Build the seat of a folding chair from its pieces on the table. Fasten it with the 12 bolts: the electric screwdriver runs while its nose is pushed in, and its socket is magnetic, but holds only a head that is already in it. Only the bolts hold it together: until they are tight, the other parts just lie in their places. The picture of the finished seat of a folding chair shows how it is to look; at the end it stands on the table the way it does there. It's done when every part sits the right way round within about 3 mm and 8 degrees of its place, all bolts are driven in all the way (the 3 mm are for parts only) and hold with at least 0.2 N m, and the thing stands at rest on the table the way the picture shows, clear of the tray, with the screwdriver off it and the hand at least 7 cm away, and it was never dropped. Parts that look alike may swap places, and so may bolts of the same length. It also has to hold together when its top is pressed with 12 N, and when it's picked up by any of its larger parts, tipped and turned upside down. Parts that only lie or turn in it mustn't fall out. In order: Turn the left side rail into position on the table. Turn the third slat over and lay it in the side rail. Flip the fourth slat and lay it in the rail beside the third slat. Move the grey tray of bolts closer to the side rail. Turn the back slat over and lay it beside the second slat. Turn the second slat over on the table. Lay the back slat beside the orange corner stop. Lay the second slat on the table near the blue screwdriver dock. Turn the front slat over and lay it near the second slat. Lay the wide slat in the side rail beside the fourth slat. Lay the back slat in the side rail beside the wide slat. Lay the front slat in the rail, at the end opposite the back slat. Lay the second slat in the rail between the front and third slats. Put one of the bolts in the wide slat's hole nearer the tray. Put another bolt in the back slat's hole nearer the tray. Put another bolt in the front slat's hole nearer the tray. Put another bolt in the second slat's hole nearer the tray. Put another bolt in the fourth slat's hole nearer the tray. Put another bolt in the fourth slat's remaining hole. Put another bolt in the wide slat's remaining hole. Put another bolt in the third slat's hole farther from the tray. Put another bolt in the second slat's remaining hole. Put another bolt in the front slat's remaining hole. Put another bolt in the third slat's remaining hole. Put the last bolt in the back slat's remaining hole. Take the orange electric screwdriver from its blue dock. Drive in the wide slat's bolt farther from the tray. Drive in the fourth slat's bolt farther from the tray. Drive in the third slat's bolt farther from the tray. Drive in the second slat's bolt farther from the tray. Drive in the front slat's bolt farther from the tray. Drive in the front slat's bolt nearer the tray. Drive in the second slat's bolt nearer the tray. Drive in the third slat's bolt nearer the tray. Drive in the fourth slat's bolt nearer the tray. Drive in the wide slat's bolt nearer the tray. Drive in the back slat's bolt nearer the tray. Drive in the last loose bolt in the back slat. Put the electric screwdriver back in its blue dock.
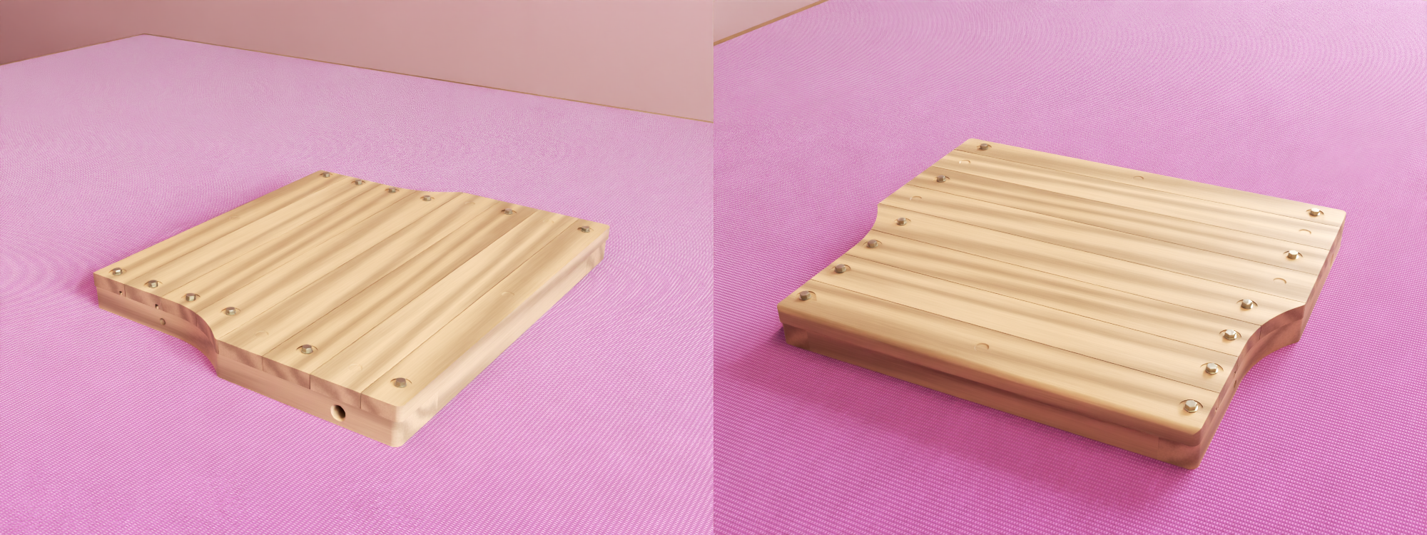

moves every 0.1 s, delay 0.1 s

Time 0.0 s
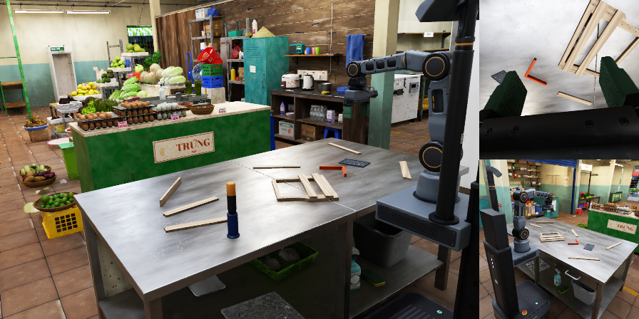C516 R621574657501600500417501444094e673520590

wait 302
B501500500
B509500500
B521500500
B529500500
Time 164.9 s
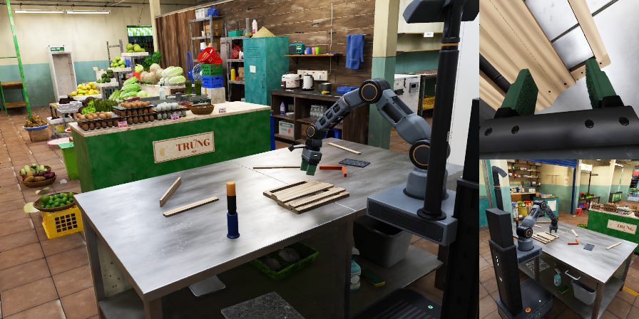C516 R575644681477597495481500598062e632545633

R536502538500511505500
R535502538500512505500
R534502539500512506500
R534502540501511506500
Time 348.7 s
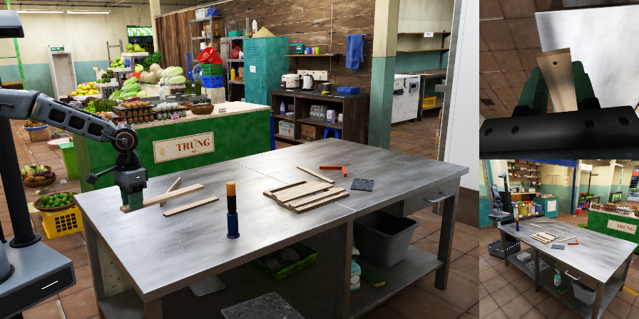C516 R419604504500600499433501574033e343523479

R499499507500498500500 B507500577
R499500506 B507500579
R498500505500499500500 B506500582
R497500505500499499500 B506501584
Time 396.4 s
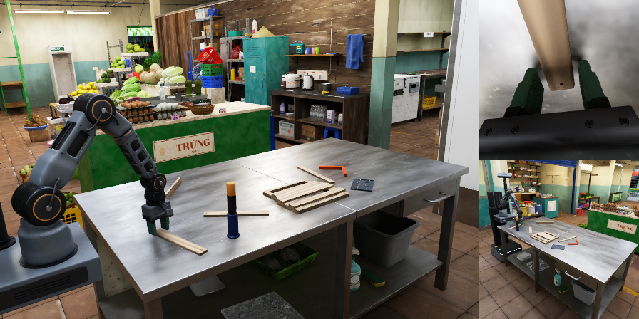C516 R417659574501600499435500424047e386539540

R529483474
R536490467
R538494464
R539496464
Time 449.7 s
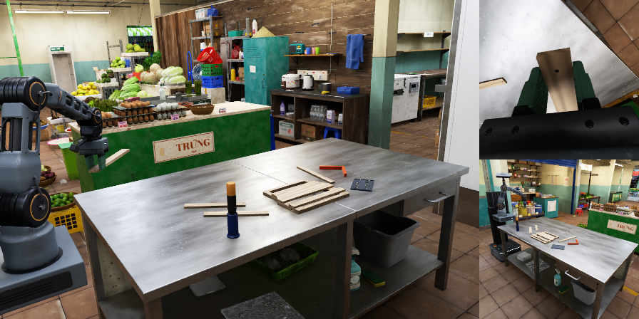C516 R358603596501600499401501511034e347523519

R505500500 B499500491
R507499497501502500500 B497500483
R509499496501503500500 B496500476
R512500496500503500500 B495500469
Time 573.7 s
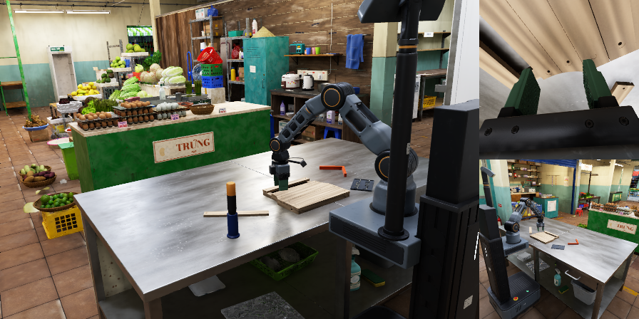C516 R537648641501600501520501402056e587544599

R469504455500510500500
R470505454500510500500
R473505456500510501500
R476505461499509501500
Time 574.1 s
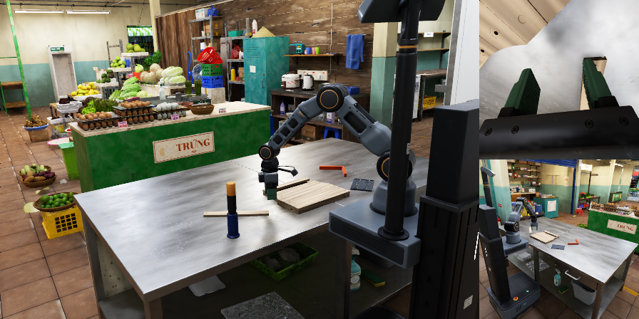C516 R524649621501600501505501400056e580544590

R484507473499506500500
R492510485500503500500
R497508495
R499503499
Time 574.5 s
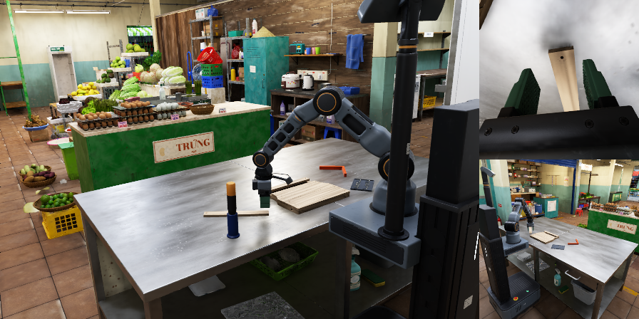C516 R518653610501600501497501400056e576546585

hold
hold
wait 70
R499502500500500500490
R494508500
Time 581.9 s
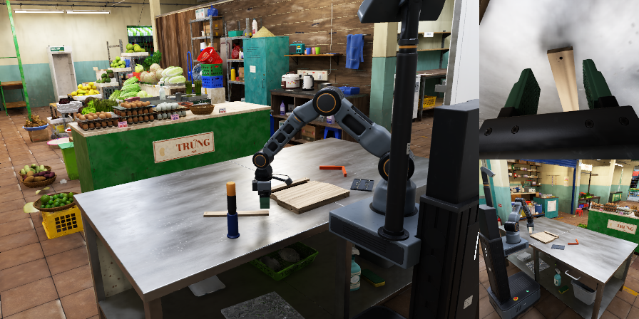C516 R518653610500600501497501400056e575546585

R490514499
R490516499
R493513499
R497510499
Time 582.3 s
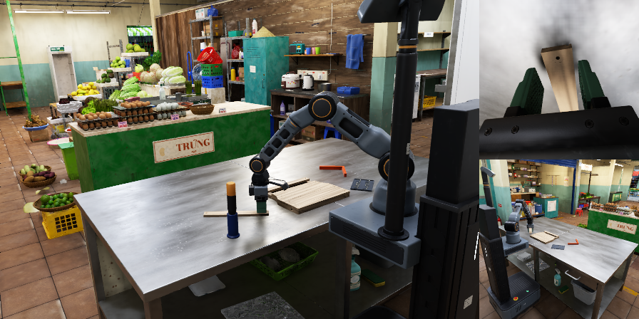C516 R514659610501600501497501400046e572550586

R499507500
hold
hold
hold
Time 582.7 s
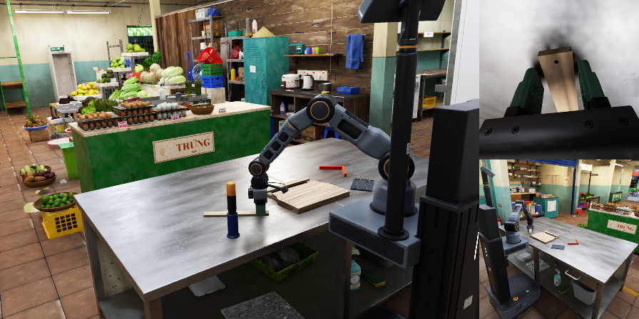C516 R514661610500600501497501400046e570552586

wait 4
R500500500499500500460
R500500500500500500460
R500500500500500500460
hold
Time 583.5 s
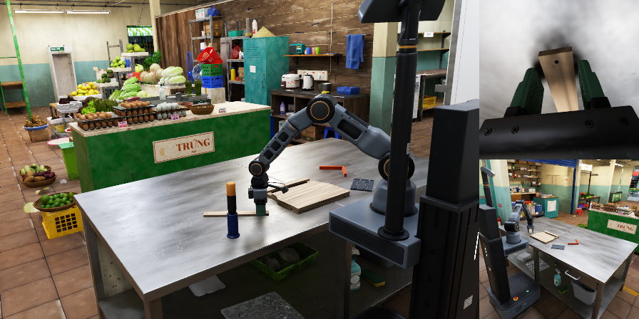C516 R514661610500600501497501400046e570552586

R500500500500500500460
R500500500500500500490
R500500500500500500490
R500500500500500500490
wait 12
R501491501
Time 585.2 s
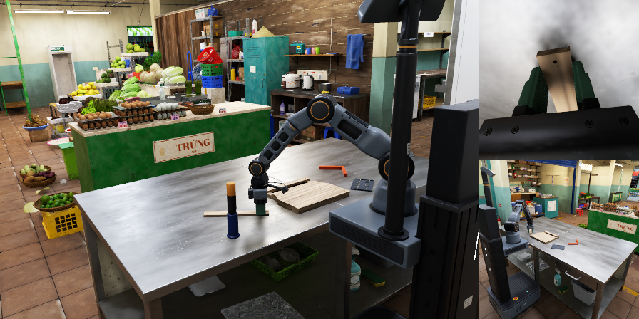C516 R514661610500600500497500400033e570552586

R503479503
R509468511500498500500
R517465522501495500500
R525472532501492500500
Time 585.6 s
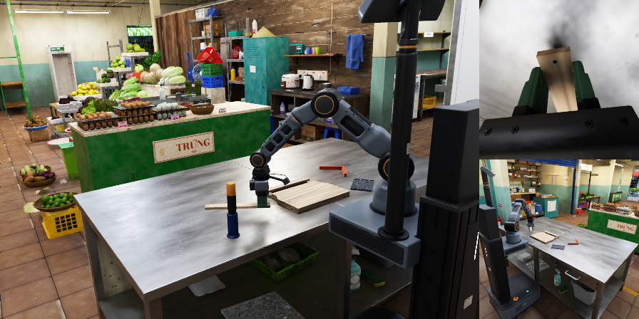C516 R516651613500600501500501400033e574548586

R530483538501491500500
R533491541502491500500
R534495541502490500500
R534495541502490499500
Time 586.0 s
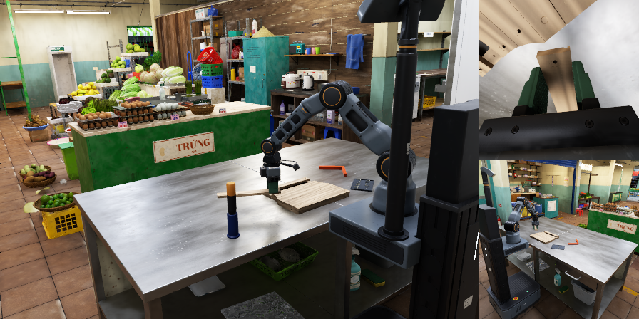C516 R529645630500600502513502401033e583542591

R534495542502490500500
R534495542502490500500
R534496541502490500500
R533497542502490500500
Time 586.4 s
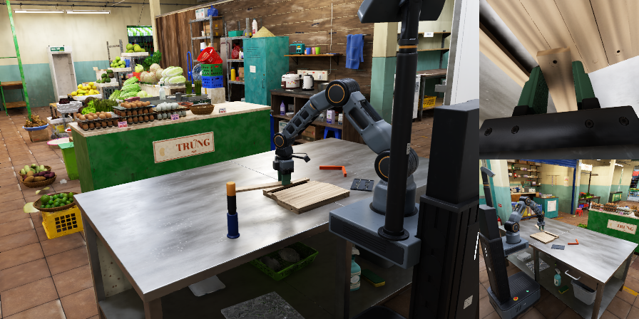C516 R544643648500600504529504404033e590540598

R532498542502491501500
R533500542502491501500
R534501542502490500500
R535501543502490500500
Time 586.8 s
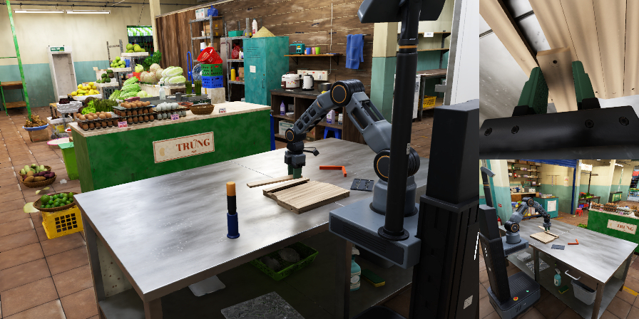C516 R558642667498600506542507410033e597542606

R535502542502491500500
R531509536502492500500
R524519528501493501500
R514522517501496501500
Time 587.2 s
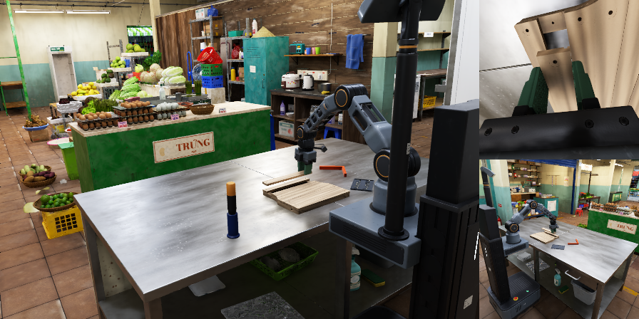C516 R571645684497600508554509416033e603547615

R505519507501498500500
R500511501
hold
hold
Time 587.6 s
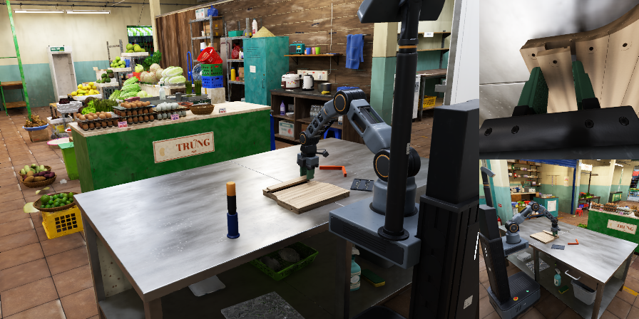C516 R574652687496600509557509418033e603552620

hold
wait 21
R500503500
R500507499500500501500
R500508498
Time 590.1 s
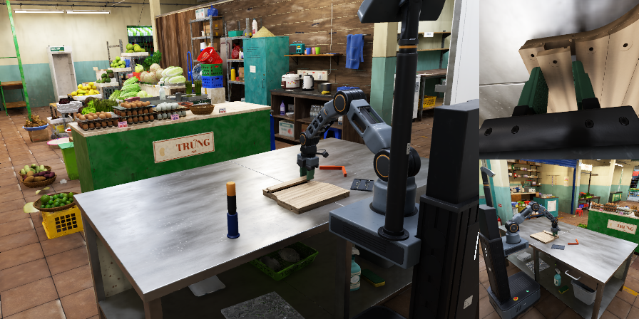C516 R574653687496600509557509418033e603553620

R502505497
R502502497498500500500
R501501498497500498500
R500502499495500497500
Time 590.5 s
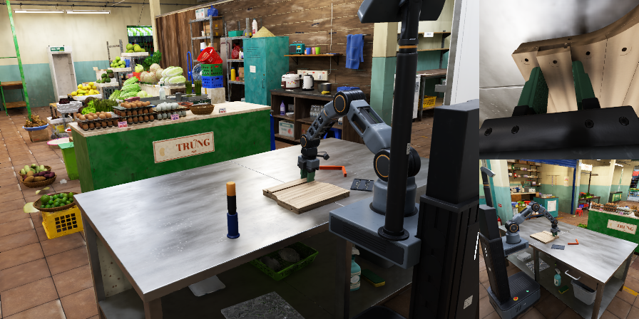C516 R574655686496600507556508418033e603553620

R500502499495500497500
R500502500496499497500
R500502500498499497500
R500502500499500498500
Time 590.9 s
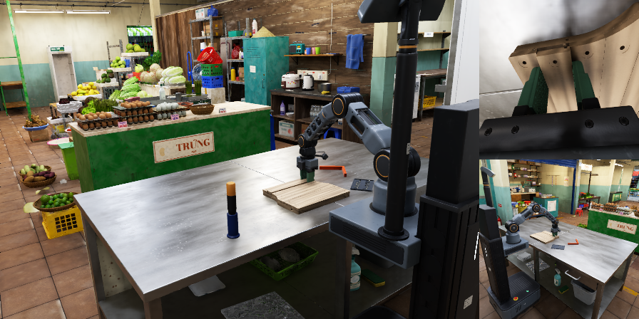C516 R574655686501600501556501417033e602556622

hold
R500500500500499499500
hold
hold
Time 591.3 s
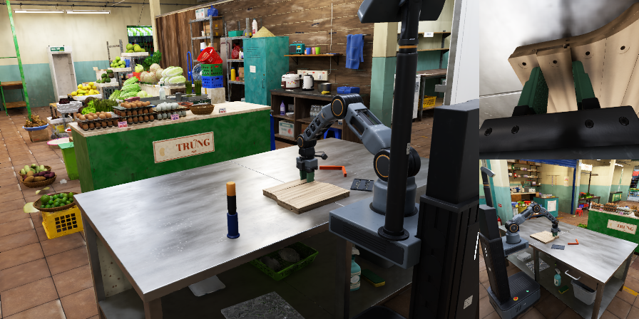C516 R574656686502600501556499417033e602557622

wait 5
R500500500500500500514
R500500500500500500508
hold
hold
hold
hold
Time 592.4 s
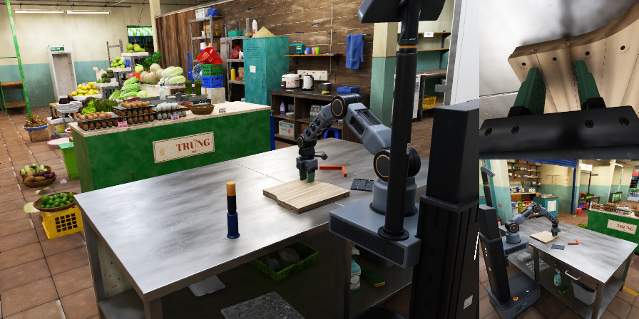C516 R574656686502600500556499417041e602557622

hold
R501493500
R501484499
R501481499
R500485499
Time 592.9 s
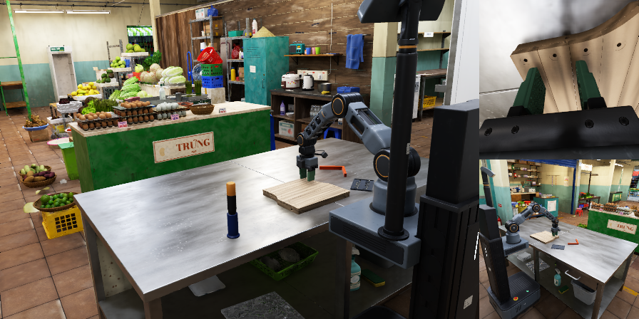C516 R574653686502600501556499417041e602555621

R500492500
R500497500
hold
hold
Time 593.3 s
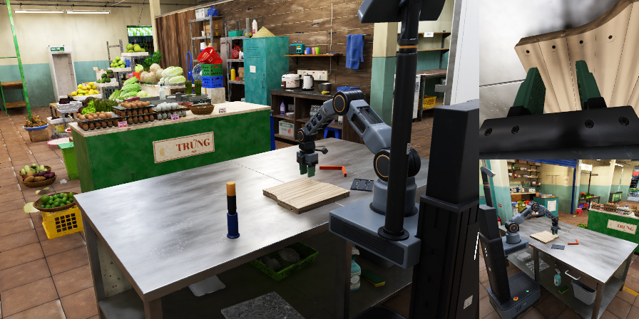C516 R574649685502600501556499417041e603553620

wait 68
R503497500501501498485
R508492501503504496500
R517491500505508492500
R531497499507513485500
